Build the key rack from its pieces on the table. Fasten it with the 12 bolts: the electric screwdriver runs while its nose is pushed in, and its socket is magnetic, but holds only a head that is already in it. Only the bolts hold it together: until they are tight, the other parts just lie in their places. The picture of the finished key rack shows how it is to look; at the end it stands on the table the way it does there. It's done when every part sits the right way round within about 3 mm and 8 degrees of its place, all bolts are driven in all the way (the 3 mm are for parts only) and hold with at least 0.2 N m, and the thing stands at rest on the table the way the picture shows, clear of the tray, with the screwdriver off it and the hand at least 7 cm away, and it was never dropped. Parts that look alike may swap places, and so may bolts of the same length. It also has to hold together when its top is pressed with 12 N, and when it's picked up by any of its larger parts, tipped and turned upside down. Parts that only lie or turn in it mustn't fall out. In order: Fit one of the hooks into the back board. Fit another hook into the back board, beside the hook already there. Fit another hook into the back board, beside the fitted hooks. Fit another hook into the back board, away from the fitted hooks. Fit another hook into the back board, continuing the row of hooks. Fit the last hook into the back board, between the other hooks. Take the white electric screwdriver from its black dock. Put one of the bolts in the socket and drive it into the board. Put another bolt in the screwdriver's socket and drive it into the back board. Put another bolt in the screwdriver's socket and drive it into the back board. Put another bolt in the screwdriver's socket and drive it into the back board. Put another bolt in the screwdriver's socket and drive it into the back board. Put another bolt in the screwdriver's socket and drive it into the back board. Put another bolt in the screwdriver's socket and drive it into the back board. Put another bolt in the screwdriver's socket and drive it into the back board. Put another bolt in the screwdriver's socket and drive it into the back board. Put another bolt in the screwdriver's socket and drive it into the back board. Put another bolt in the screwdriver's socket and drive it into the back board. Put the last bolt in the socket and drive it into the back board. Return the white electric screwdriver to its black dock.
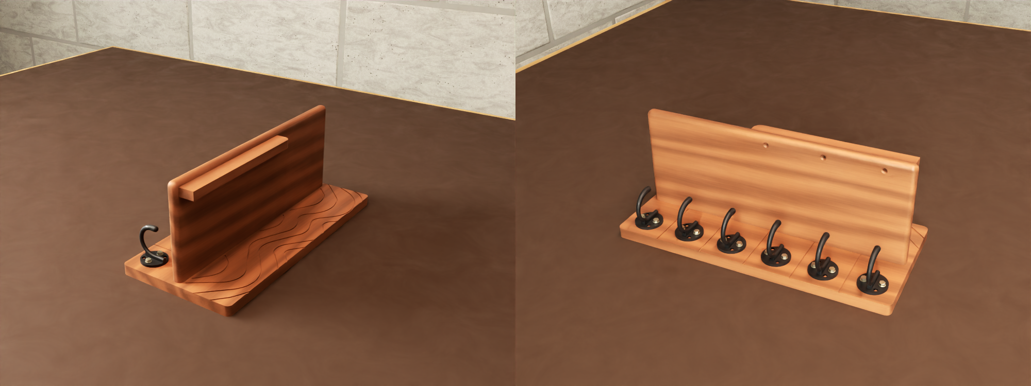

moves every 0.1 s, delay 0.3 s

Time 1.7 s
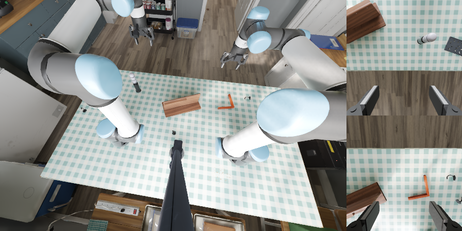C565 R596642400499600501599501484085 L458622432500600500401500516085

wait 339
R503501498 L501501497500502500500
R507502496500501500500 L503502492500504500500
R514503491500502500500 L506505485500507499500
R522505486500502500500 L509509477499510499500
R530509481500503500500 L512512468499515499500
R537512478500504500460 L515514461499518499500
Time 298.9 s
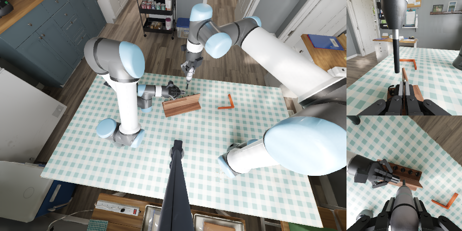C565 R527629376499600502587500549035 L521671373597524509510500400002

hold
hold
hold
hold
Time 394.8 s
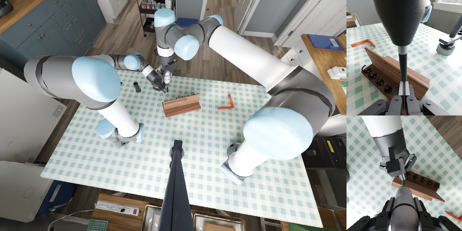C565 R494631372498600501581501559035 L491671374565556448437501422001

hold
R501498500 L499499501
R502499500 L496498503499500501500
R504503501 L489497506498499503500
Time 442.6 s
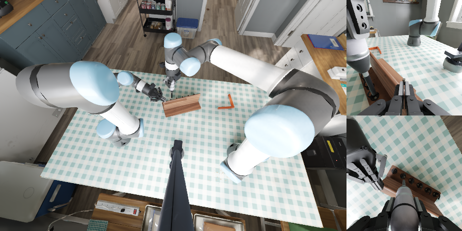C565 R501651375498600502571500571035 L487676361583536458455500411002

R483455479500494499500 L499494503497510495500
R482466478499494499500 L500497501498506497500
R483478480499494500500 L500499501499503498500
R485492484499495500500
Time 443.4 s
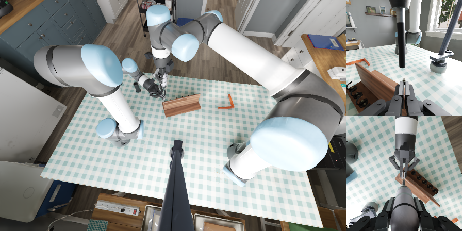C565 R489625361499600502558499581035 L487672363575524439437501423002

R500501500
hold
hold
hold
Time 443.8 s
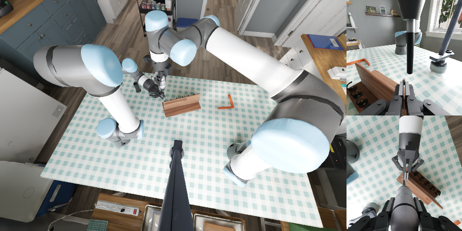C565 R488627359498600502557500582035 L486672363575524439437501422002

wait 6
R501500501
R502502502
R504504504
R504505504
R503504503
R502504501500499500500
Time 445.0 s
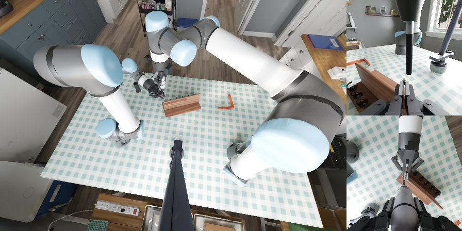C565 R488628360498600502557500582035 L487672363575524439437501422002

R501504501500498500500
R501502501500497500500
R501500501500497500500
R499499501500497500500
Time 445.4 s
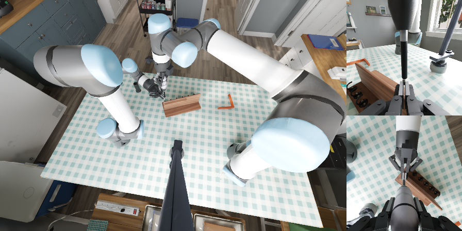C565 R490630361498600502557500582035 L487672363575524439437501422002

R498499500500497499500
R498499498500496499500
R500499498500496500500
R502499499
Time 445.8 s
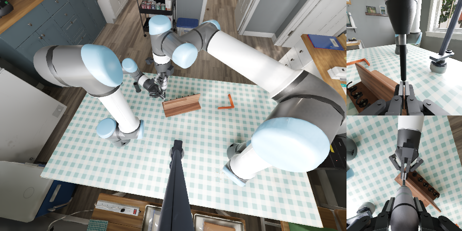C565 R490631361498600502553500585035 L487672363575524439437501422002

R502499499500501501500
R501500500500507500500
R500500501500511500500
R499501501500512500500
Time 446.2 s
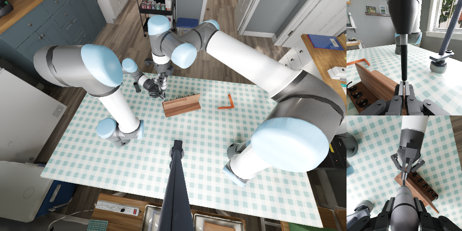C565 R490631361498600502549500587035 L487672363575524439437501422002

R499501500500511500500
hold
R500500500500502500500
hold
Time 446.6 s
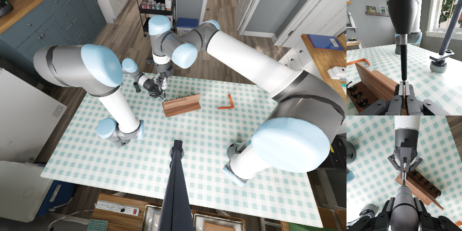C565 R490631361498600502560500580035 L487672363575525439437501422002

hold
hold
R500500500500501500500
R500499501500503500500
R499499501500505500500
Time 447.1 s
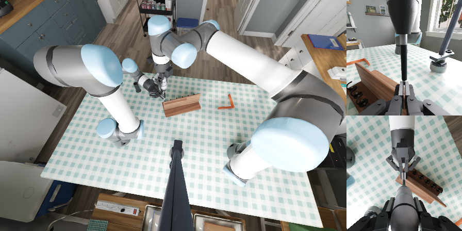C565 R490631361498600502565500576035 L487672363575525439437501422002

R499499500500507500500
R499499499500507500500
R500499498500507500500
R502499498500506500500
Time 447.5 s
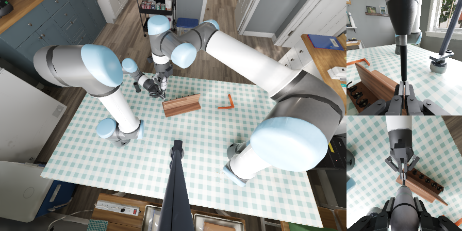C565 R489631361499600501569500572035 L487672363575525439437501422002

R503499499500504501500
R502500500499502500500
R499500501
R498500501500497500500
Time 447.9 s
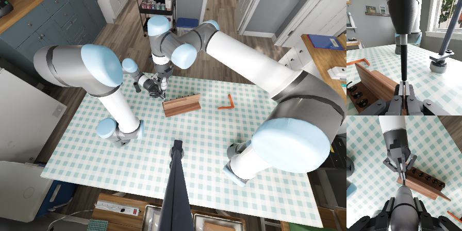C565 R490631360498600502576500565035 L487672363575525439437501423002

R499500501500490500500
R500500500500485500500
R500500500500483500500
R500500500500483500500
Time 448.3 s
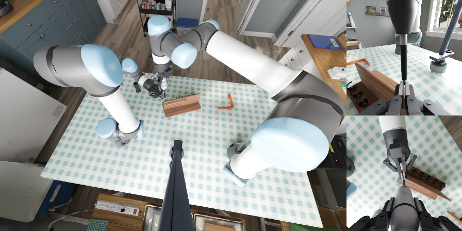C565 R490631361498600502574500567035 L487672363575525439437501422002

R500500500500482500500
R500500500500483500500
R500501500500483501500
R500501500500486501500
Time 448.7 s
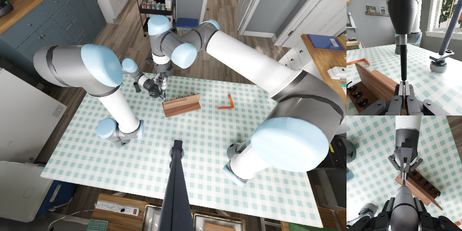C565 R490631361498600502555500584035 L487672363575525439437501422002

R500500500500493500500 L500499500
hold
hold
hold
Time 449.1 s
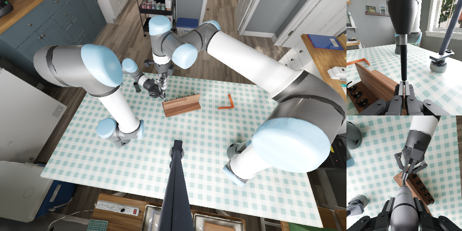C565 R490631361497600502535499594035 L487672363575525439437501422002

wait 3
R500499500
R500497500
R500494499500501500500
R499491498500502500500
R497490498500503500500
R497492498500503500500
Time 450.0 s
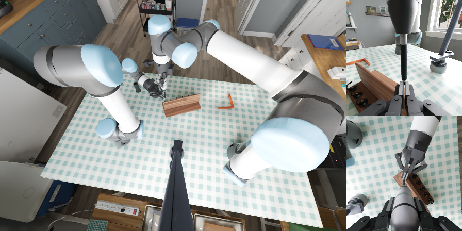C565 R490631361498600501534499594035 L487671363575524439437501422002

R497494498500503500500
R497497497500503500500
R498500498500502500500
R499501499500501500500
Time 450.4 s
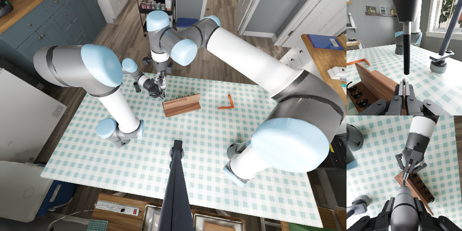C565 R489628360498600502538499592035 L487671363575524439437501422002

R499501500
hold
hold
hold
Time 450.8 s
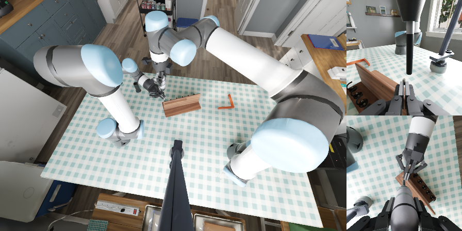C565 R488628359498600502541499591035 L486672363575524439437501422002

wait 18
R501500501
R503502503
R504504504
R504504504
R502504503
R501503501
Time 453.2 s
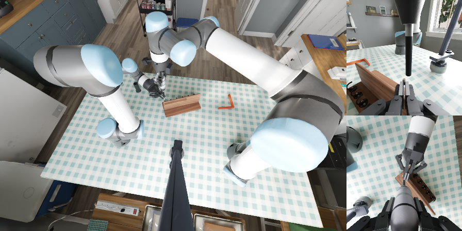C565 R488629360498600502541499591035 L487672363575524439437501422002

R501503500
R501501501
R500500501
R498499501
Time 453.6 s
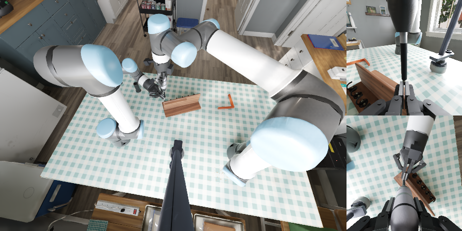C565 R489631361498600502541499591035 L487672363575524439437501422002

R498499499
R499499498
R501499498
R502499499
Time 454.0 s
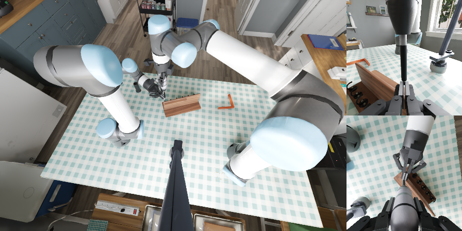C565 R489631361498600501541500591035 L486672363575525439437501422002

R501500500
R500501501
R500501501500506500500
R500501501500514500500
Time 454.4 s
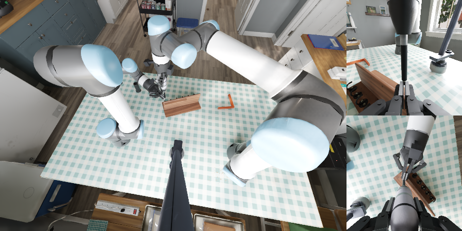C565 R489631361498600502541499591035 L487672363575524439437501423002

R500500500500518500500
R499500500500519500500
R499500500500519500500
R499499500500519500500
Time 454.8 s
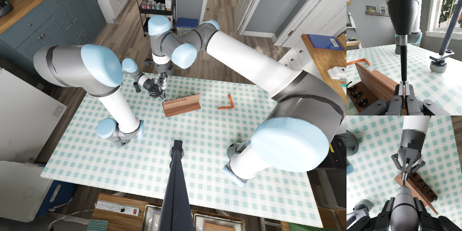C565 R489631361498600502550500587035 L487672363575525439437501422002

R500499499500519500500
R500499499501519500500
R500499500500518500500
R500499500500518500500
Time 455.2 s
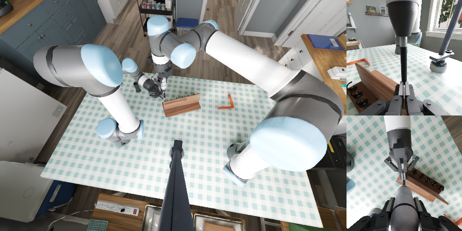C565 R489632361499600502572500569035 L486671363575524439437501422002

R500498500500519500500
R499498500500519500500
R499499500500519500500
R500499499501519500500
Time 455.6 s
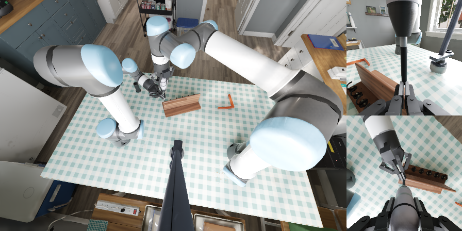C565 R489632361500600502589500546035 L487672363575524439437501422002

R500499499500513500500
hold
hold
hold
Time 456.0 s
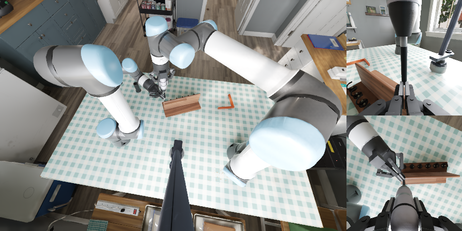C565 R489632361500600502598499518035 L486671363575524439437501423002

hold
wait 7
L500500500500500500514
L500501500500500500504
hold
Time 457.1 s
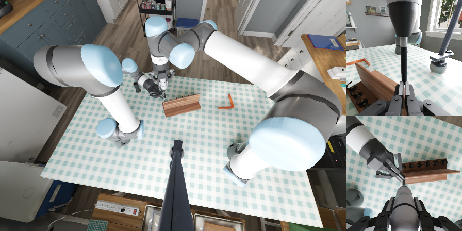C565 R489632361501600502599499514035 L487671363575524439437501422002

L500500500
hold
R501498501 L498499501
R501497502 L496499503
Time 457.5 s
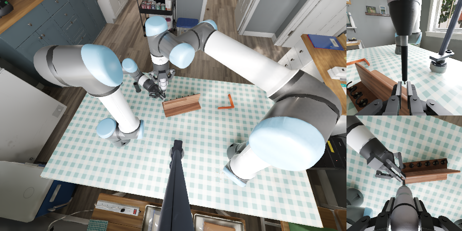C565 R489632360501600502599499514035 L487672363575524439437501423010

R502499505 L491500505500500502500
R504503509 L485500508499500505500
R506511513 L476500513499501509500
R507520516 L468501517498501513500
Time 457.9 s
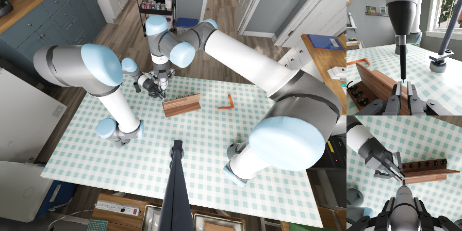C565 R489631361500600502599499514035 L485671364575525439437501422010

R508530517 L460502519498501517500
R508539517 L454502522498502521500
R508542515501501501500 L451503523497501523500
R506541511 L451505523498500525500
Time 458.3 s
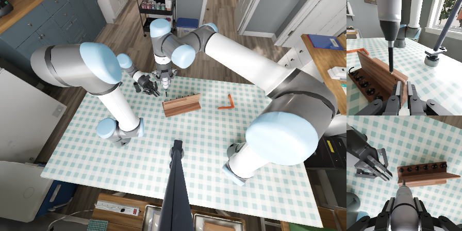C565 R492638367501600501599499514035 L474672370570535438437489423010

R504535508 L451507522499500525500
R504529504 L450507523500499525500
R503522502 L449508523500498525500
R502516501 L450509522501497525500
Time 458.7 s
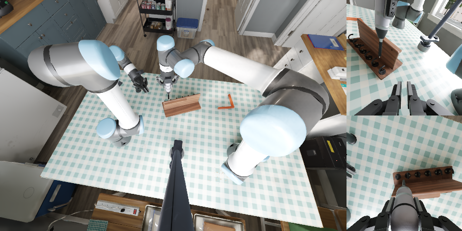C565 R495656373500600502599500513035 L453673380555555437445467423010

R501510500 L451510521502497525500
R501506500 L449510522503496525500
R501503500 L449510523504495525500
L449511523505495524500
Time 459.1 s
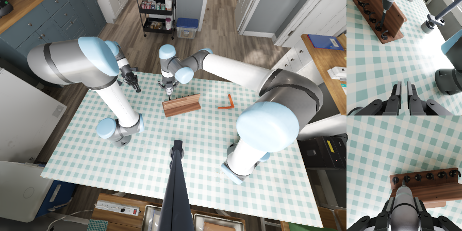C565 R496665374500600502599500513035 L431677390536571440464451421010

L449512523507495524500
L450513522508494524500
L450513523509494524500
L451514523509494523500
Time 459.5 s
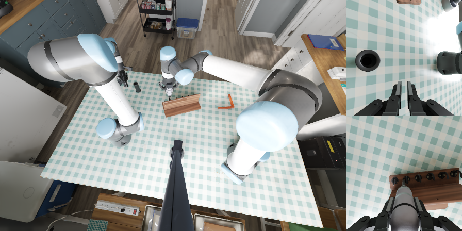C565 R497667374500600502599500513035 L409682400513583446489447416010

L450515523510493523500
L451517523512493522500
L453516523513493521500
L453516522513493520500
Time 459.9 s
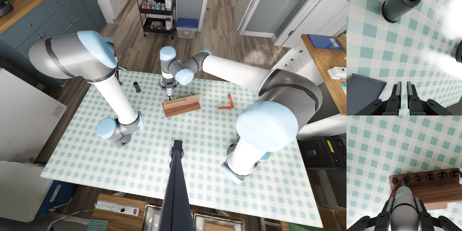C565 R497667374500600502599500513035 L387688410489590457514459410010

L458517520513494518500
L466519517511496515500
L473518513509497512500
L482516509507498509500
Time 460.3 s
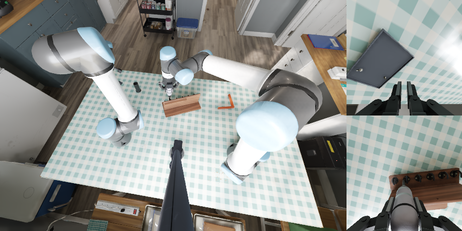C565 R497667374500600502599500513035 L367695420467590471533482407010

L490512506505499506500
L496509502
L500505500
hold
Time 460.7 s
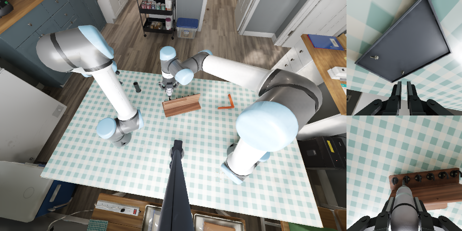C565 R497667374500600502599500513035 L357702425455587479540498408010

hold
hold
hold
hold
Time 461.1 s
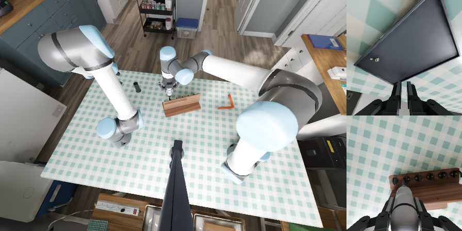C565 R497667374500600502599500513035 L356704426454587480540500408010

hold
hold
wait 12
L500501500
R500500500 L500502500
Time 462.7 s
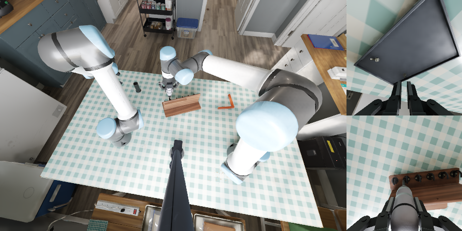C565 R497667374500600502599500513035 L356703426454587480539500408010

R501501501 L500504499500499500500
R502502501 L499505499
R502502501 L499506499500499500500
R501502500 L500507500
R500502500 L500506501
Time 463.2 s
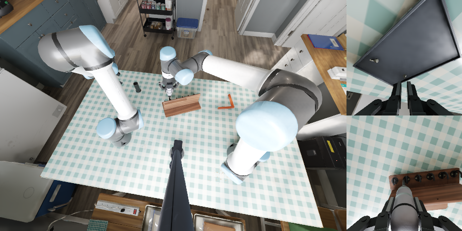C565 R497667374500600502599500513035 L356704426454587480540500408010

R500502499 L500504500
hold
L500501500
hold
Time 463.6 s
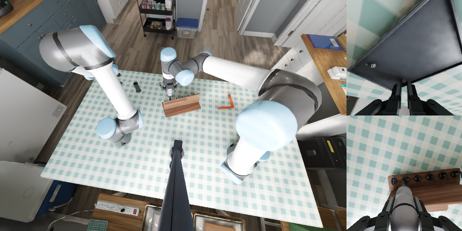C565 R497669374500600502599500513035 L356707425454587480541500409010

L500501500500500500495
L500501500500500500495
hold
hold
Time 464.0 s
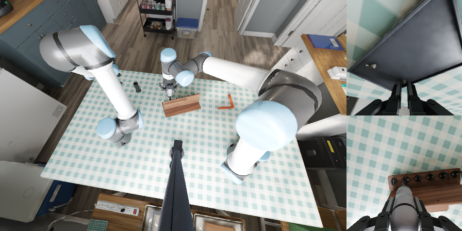C565 R497669374500600502599500513035 L356707426454587480541500409010

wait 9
R500500500 L500500501
R500502500 L501499503
R500503500 L501499507
R500504500 L502499510
R500504500 L501501508
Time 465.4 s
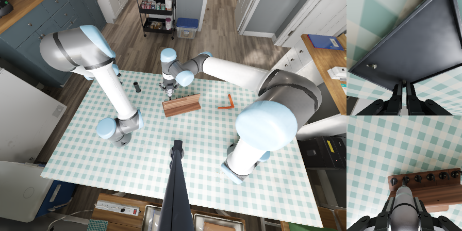C565 R497669374500600502599500513035 L356707426454587480541500409006

R500504500 L500502505500500500504
R500504500
hold
L500499499500500499500
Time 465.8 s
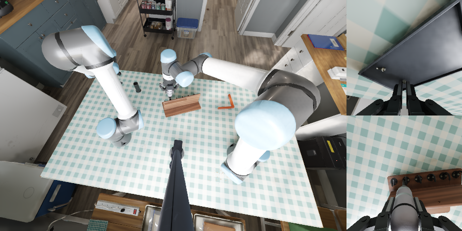C565 R497671374500600502599500513035 L357707429454587480541500409006

L500497499501500498500
L499495499503500495500
L498495499505500490500
L497494499507500485503
